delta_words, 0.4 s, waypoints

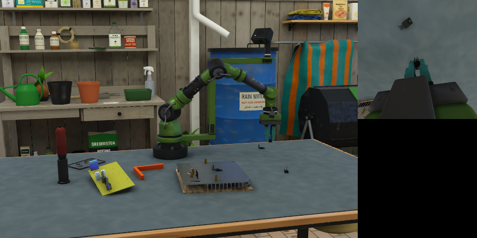R 436 435 1902, 0 100 0, 100 0 5, 16. Camera 510, 0 17 99, 100 1 0

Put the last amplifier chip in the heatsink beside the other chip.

R left 25 up 18 near 34 cw 26 close 4
